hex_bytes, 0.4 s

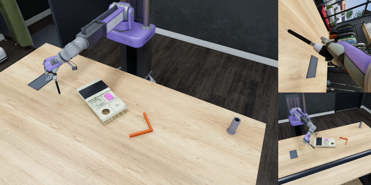R -516 859 1021, -37 83 41, -82 -8 -57, 0, tips 66 95 79, 21 41 85, 5 34 80, -11 32 76, -27 40 72. Base. Camera 1021, 1 71 71, 100 -1 0

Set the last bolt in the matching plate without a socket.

AE178E4FF62165F595FFF800800800800800800800800800800800800800800800800800800
